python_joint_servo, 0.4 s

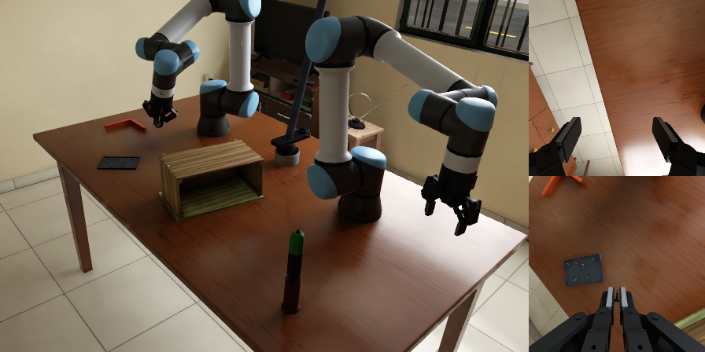R joints 20 2 109 98 111 -17, 444 -229 968, -8 -42 -91, -65 71 -27, 6. L joints -78 -10 112 102 90 -90, 275 794 1021, -1 -1 -100, -21 -98 1, 84. Camera 1223 1163 1638, -60 -63 -49, -74 67 4
right.servo_j([0.353, 0.033, 1.902, 1.704, 1.942, -0.296])
right.gripper.move(0.006)
left.servo_j([-1.361, -0.171, 1.949, 1.776, 1.575, -1.572])
left.gripper.move(0.084)

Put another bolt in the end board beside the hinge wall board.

right.servo_j([0.519, -0.112, 2.016, 1.832, 1.832, 0.118])
right.gripper.move(0.007)
left.servo_j([-1.360, -0.173, 1.952, 1.782, 1.578, -1.570])
